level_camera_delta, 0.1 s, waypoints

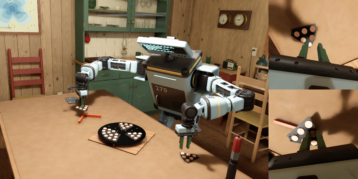R -345 641 1657, -1 100 0, -48 -1 87, 20. L 308 649 1156, 0 100 0, -98 0 -22, 28. Base. Camera 719, 2 29 96, 100 -6 0

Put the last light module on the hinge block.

R553501456500501500480 L500500501500500500500 B500500500
